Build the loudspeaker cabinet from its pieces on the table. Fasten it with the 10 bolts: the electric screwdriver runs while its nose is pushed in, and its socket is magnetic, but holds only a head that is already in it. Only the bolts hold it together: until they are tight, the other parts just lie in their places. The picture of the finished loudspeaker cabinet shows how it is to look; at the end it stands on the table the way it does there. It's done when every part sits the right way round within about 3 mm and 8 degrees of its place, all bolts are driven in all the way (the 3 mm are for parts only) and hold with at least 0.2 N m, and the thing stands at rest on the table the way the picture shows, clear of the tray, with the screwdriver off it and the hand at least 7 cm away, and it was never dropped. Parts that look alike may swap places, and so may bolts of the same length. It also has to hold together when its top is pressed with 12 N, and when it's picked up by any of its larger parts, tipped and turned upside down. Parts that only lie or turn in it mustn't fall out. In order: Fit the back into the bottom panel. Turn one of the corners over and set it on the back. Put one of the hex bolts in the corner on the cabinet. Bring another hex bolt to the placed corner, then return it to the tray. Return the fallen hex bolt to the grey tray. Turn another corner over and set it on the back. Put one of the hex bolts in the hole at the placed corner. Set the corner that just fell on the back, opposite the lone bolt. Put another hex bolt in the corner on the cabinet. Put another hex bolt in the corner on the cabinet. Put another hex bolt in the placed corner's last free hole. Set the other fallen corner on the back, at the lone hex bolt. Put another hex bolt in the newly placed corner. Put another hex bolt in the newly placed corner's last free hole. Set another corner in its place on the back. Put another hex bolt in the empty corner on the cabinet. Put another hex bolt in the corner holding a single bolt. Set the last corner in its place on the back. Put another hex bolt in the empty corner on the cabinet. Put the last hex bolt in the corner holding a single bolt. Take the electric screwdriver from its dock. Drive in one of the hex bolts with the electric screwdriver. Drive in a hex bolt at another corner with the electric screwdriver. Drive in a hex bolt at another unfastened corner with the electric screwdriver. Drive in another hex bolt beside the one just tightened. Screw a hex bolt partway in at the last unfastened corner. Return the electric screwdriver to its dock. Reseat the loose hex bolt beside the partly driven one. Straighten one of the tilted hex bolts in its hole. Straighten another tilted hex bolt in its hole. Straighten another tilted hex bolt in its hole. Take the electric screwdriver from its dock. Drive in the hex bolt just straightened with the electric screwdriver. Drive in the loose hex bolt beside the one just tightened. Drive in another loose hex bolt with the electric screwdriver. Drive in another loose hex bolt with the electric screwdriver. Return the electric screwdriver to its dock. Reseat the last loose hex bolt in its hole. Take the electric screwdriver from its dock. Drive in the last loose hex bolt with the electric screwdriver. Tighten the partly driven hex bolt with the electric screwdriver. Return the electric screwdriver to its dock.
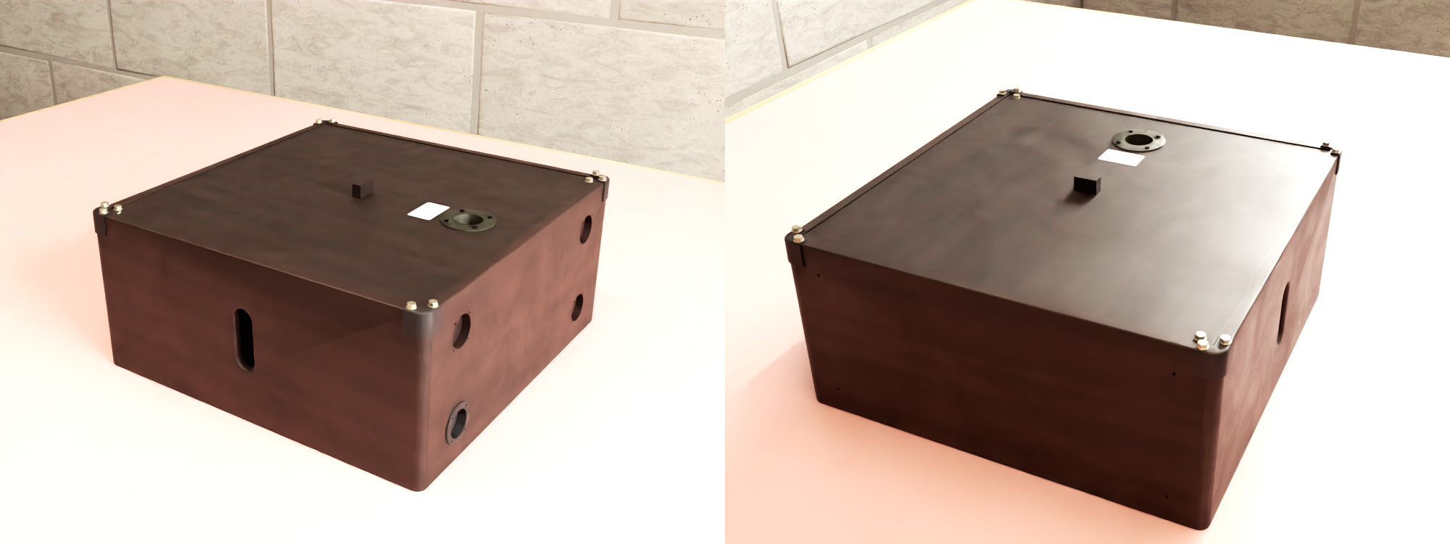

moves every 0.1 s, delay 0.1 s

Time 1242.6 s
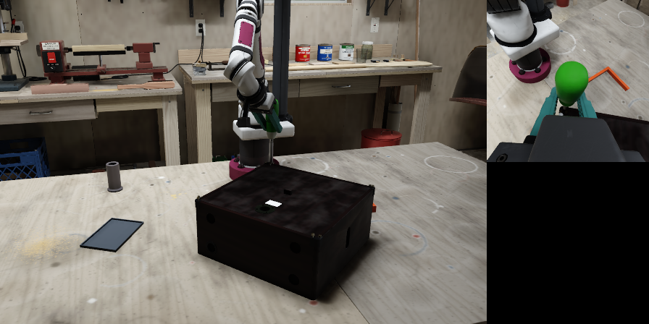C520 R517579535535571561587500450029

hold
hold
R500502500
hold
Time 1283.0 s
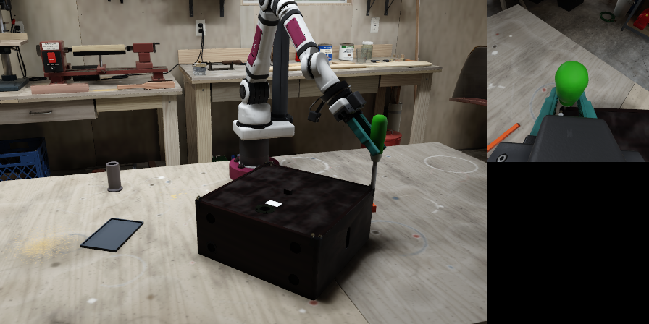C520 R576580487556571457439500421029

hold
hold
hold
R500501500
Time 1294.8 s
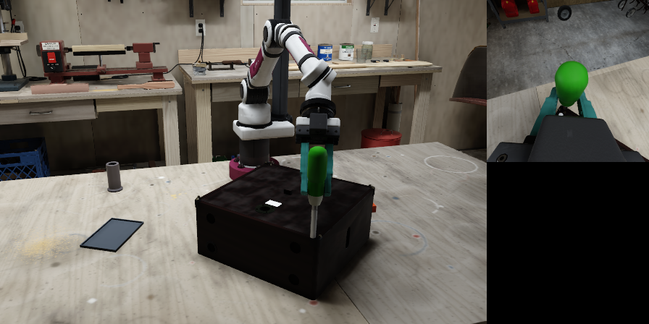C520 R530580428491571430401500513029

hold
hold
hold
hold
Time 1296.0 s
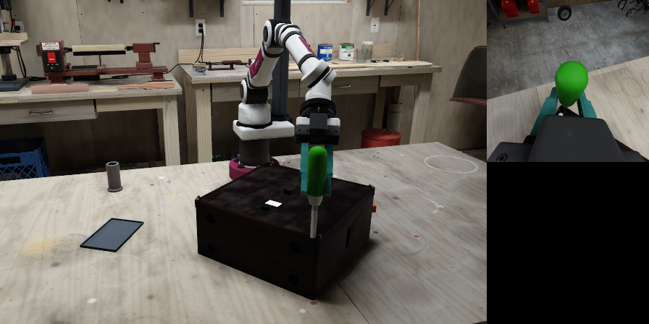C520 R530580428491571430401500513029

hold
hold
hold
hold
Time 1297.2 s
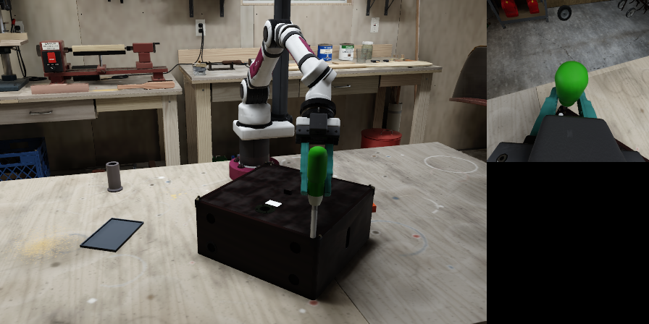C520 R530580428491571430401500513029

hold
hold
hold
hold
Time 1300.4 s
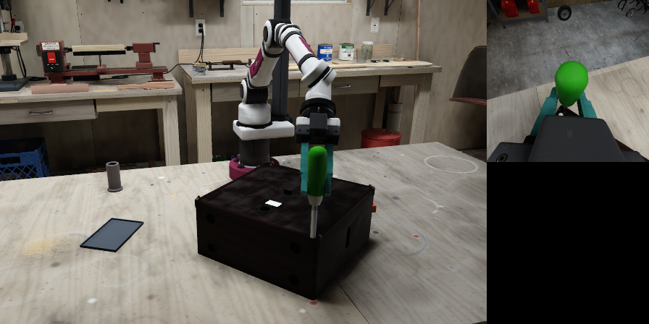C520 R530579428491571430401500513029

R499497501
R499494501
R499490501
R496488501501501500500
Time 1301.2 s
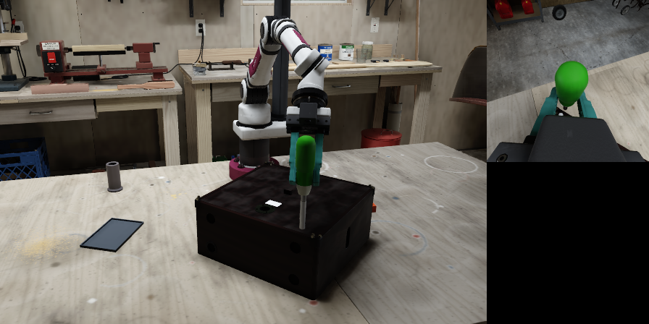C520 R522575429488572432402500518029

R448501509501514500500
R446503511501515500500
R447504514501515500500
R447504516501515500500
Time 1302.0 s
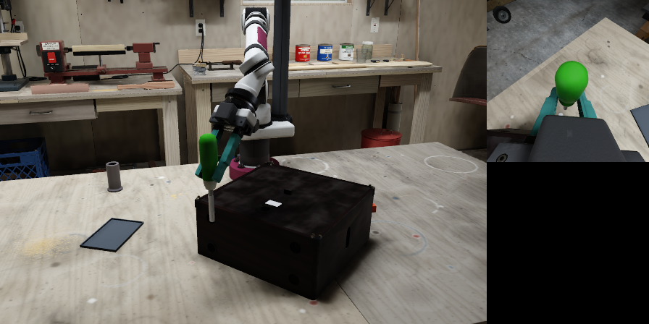C520 R477577441461574445418500558029

R449501525501516500500
R450502527501516500500
R452504530501516501500
R453505533501517501500
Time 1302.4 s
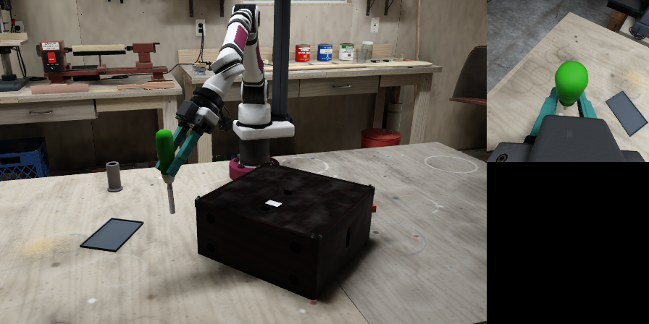C520 R455578452450574455434501575029

R453504535500517500500
R455503536500517500500
R458503538501517501500
R461504539501517501500
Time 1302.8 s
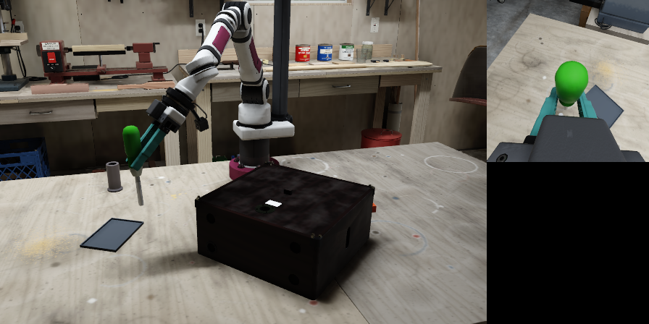C520 R435580467441574469454501589029

R463504540500517501500
R463503543501518501500
R465503547501518500500
R467502550500518500500
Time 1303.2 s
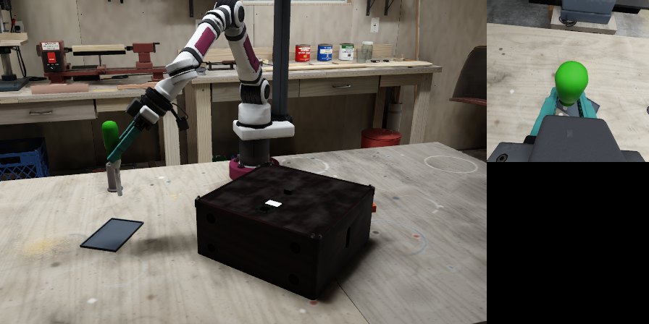C520 R419582485435574485478500597029

R470502550500518501500
R472503550501519501500
R475502550501519501500
R477503551501518501500
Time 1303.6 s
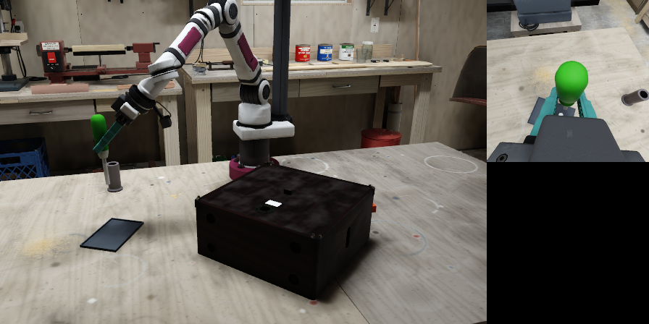C520 R406583507433574503504500600029

R479505551501518501500
R481505551501519501500
R484504551501519501500
R486504552501519501500
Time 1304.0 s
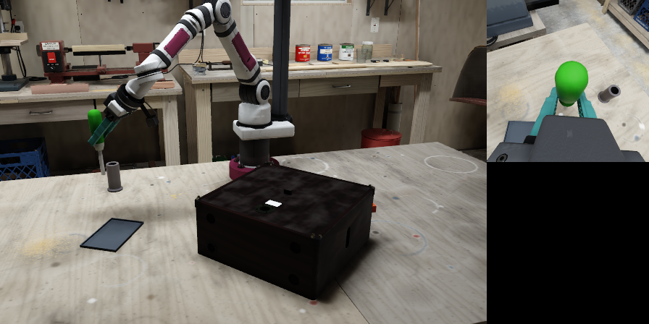C520 R397585529435573521531500595029

R488503554501519501500
R492503554501519501500
R497503552501519502500
R500503548501517502500
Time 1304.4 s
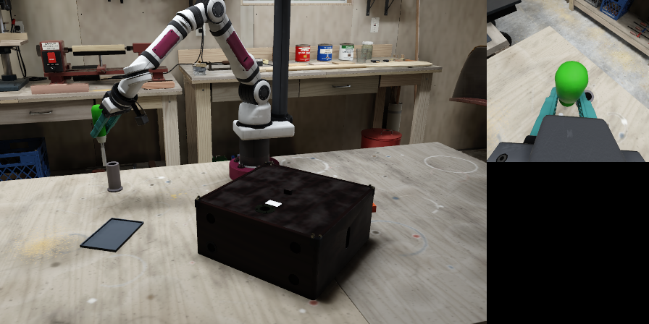C520 R392587552443573538556500583029

R501504539502514501500
R501505528501510500500
R501504515501506500500
R501502506
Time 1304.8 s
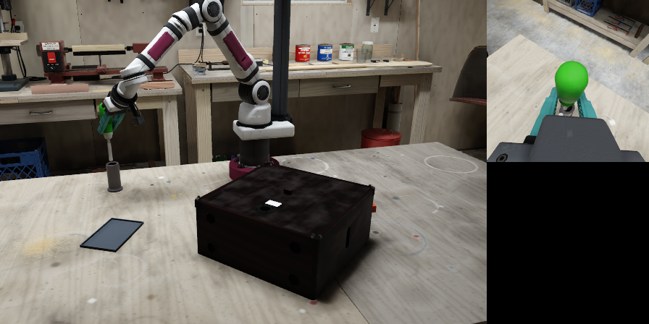C520 R393589567450572549570500572029

R500501502
hold
hold
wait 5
R500502500
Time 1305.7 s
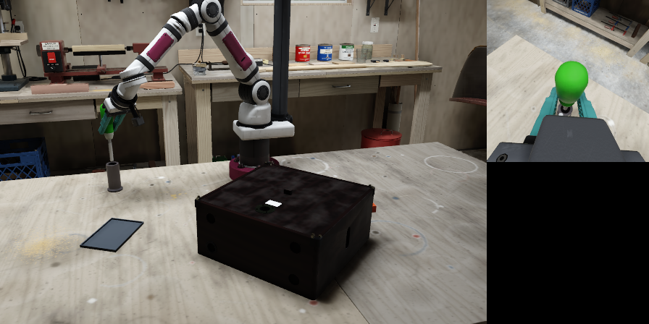C520 R393589568450571550570499571029

R500505500
R500509501
R499514501
R499519500
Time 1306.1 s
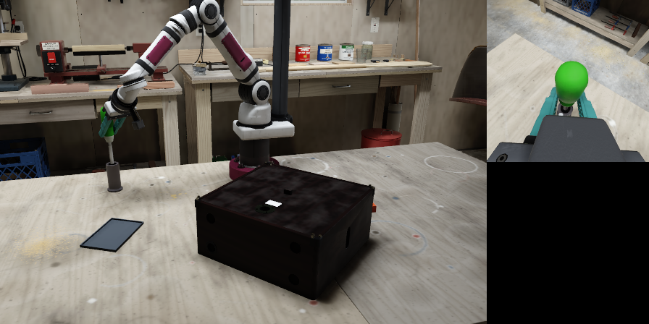C520 R392593568450571550571499571029

R500523499
R501526500
R502527501
R501523500
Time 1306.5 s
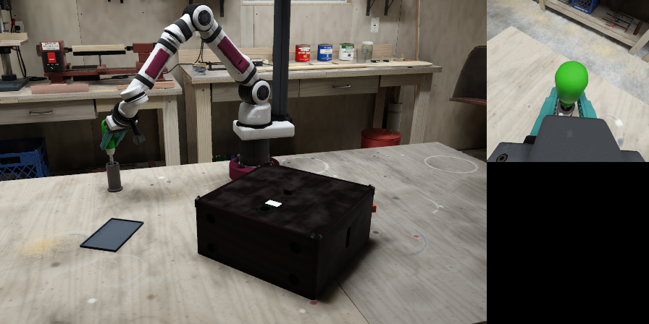C520 R392604568451571550571499571029

R501518499
R500513499
R500508500
R500504500
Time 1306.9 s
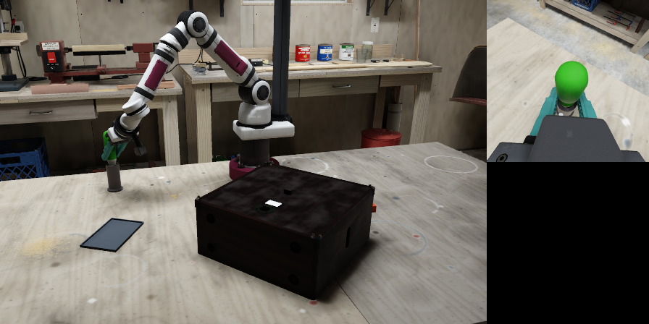C520 R392611568450571550570499571029

hold
R500500500
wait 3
R500499500500500501519
R500500500
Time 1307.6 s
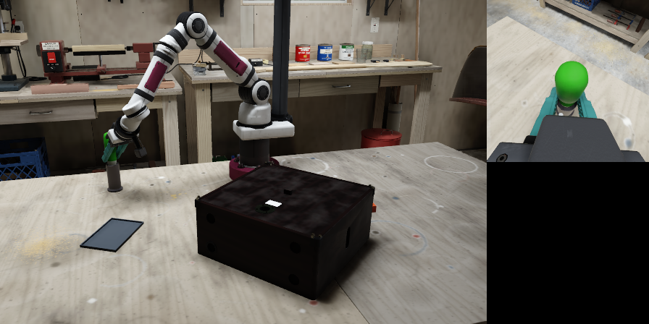C520 R393612568451571550571499571029

hold
hold
hold
hold
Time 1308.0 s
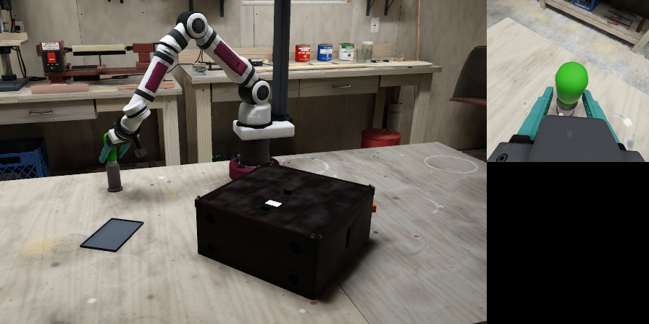C520 R393612568450571550571500571048

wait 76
R502498498
R504496495
R508493492
R512490490
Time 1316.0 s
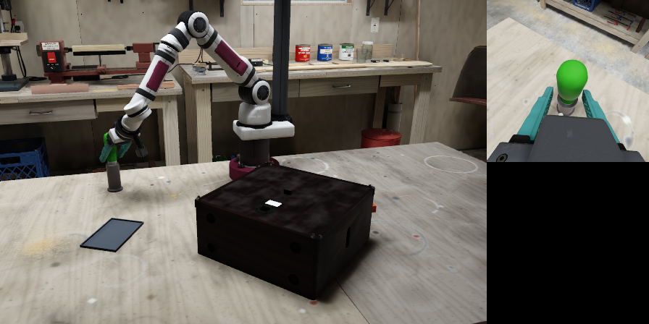C520 R394611566450571550570500571048

R515488487
R516486484500500499503
R516487481499500499500
R516489478497500499491
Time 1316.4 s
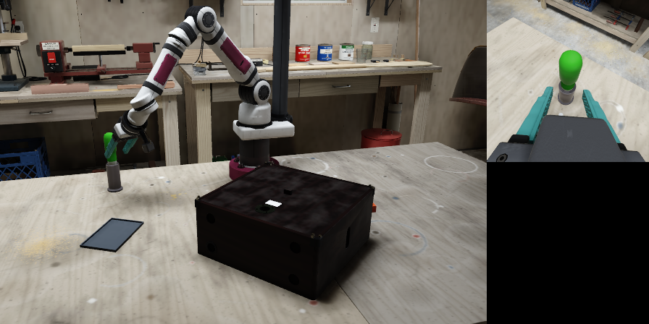C520 R400605560450571549570500571051

R517492472494500498500
R518495467490499497480
R519497463486498495500
R521499460483498494490
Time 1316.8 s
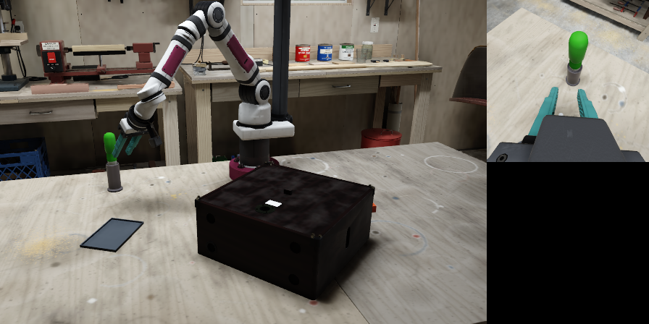C520 R408602548452577541569506572031

R522499458483499493500
R522499457483500491492
R524500457484500489500
R525500457485499488496
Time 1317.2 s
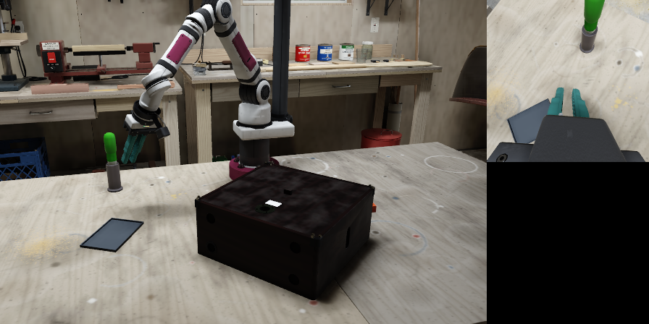C520 R418601529461590520570515570014

R526499457485500488500
R527498457486500486500
R529499457488500485500
R532499456489501484500
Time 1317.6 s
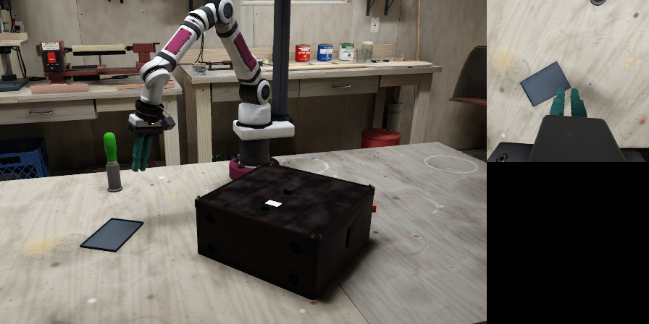C520 R429601511478598502573515567009

R535499457490501483500
R536499459492501483500
R537499461493501482500
R536498463495501481500
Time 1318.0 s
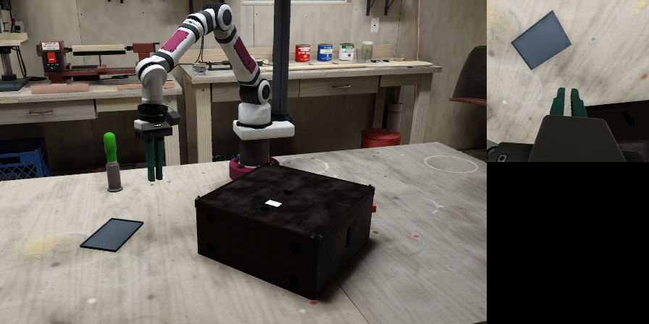C520 R445600493501600491577505564009

R537498462497501481500
R538498462498501481500
R537497466499500482500
R534497472500500484500
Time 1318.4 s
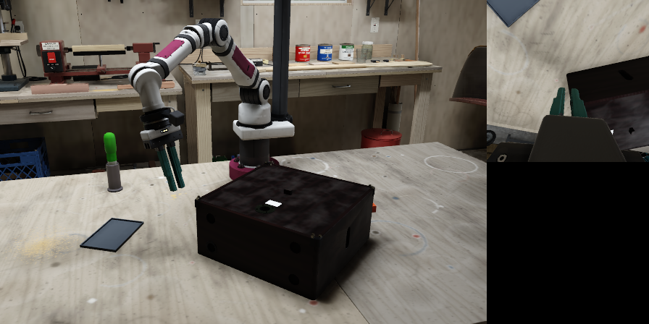C520 R461599478528595488576485563009

R526498480500500488500
R517500487500500492500
R509501493500501495500
hold
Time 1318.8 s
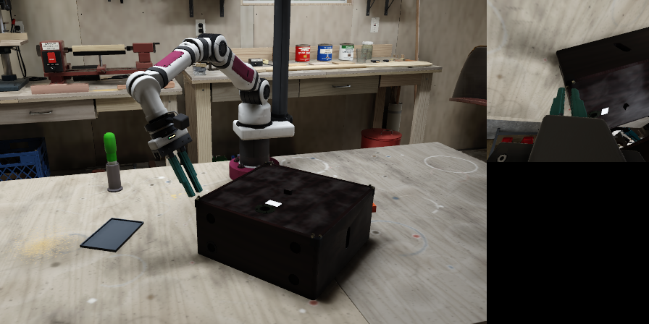C520 R471599470542590490573473563009

hold
hold
hold
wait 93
R500502500
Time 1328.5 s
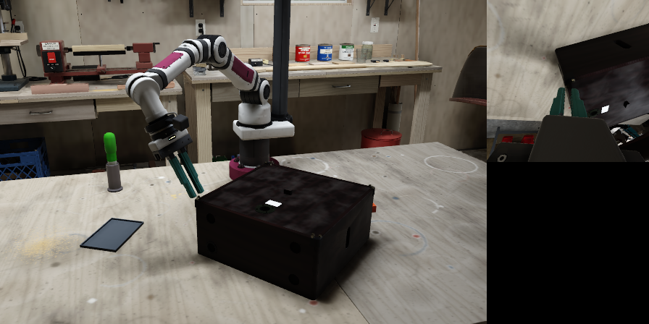C520 R471599470543590489573472562009

R501503500501500500500
R502504500
R502504499
R501504500500500499500
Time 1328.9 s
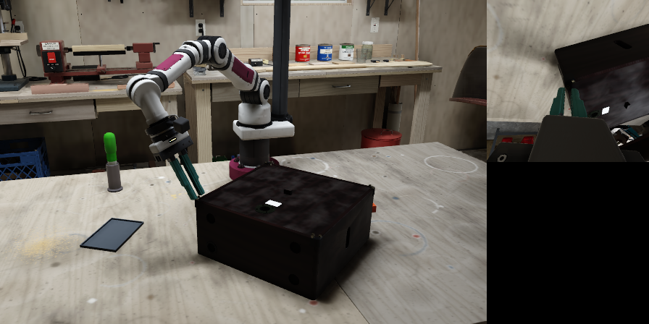C520 R472600470543590490573472562009

R501503500
R501502500
hold
R500501501
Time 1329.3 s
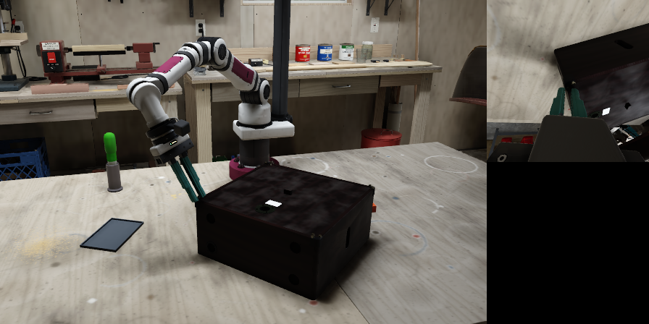C520 R472601470544589490573471562009

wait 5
R500500500500500500497
hold
hold
hold
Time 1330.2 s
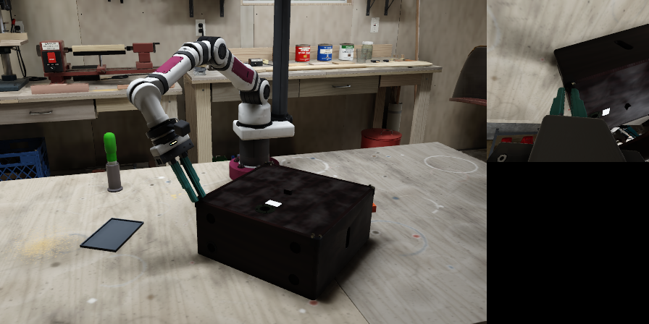C520 R472602470544589490573471562009

R500500500500500500497
hold
hold
R500500500500500500505
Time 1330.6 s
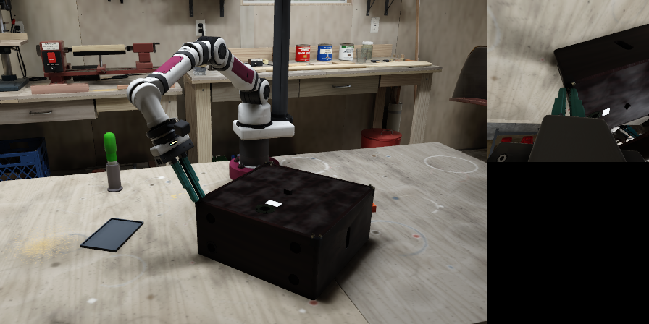C520 R472602470544589490573471562006

hold
hold
hold
hold
hold
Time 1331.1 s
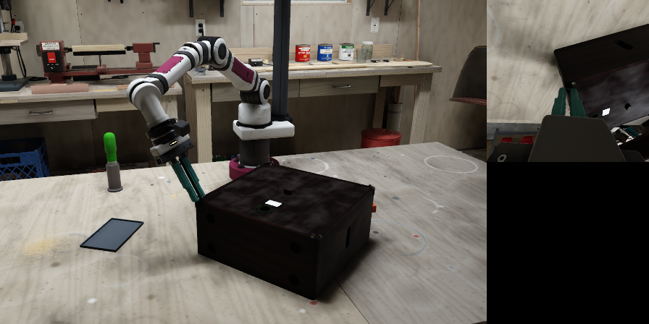C520 R472602470544589490573471562006

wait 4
R500500500500500501500
R500500500500500502500
R500499500500500503500
R500499501501500503500
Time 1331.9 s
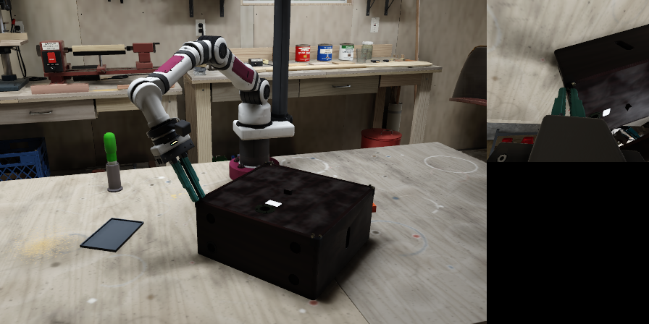C520 R472602470542590490574472562006

R500499501501500503500
R500500500501500504500
R500500500501500504500
R500500500500500504500
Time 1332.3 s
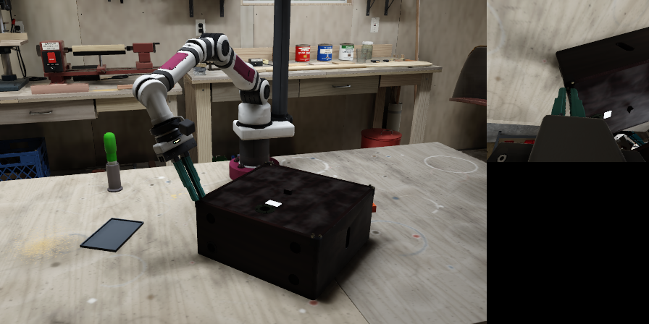C520 R472601470538592491575476562006

R500500500500500503500
R501500500501500503500
R500500500501500504500
R500500500500500504500
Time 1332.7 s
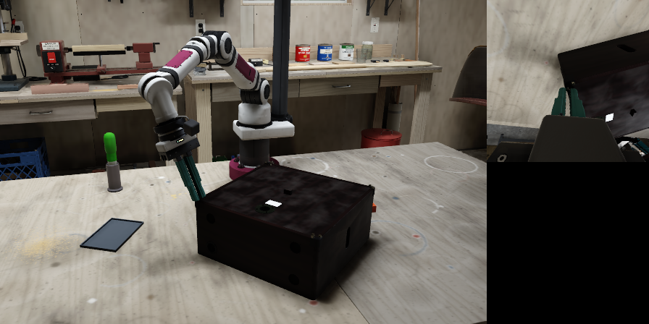C520 R472601470533594491576479561006

R500500500500500503500
R500500500501500503500
R500500500501500504500
R500500500500500504500
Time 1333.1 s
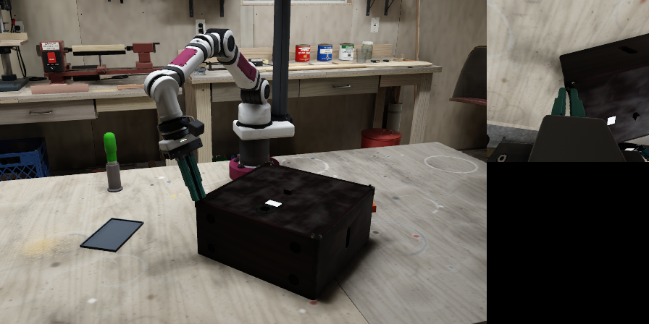C520 R472601470528596492577483561006

R500500500500500504500
R500500500501500503500
R501500500501500503500
R500501500500500504500
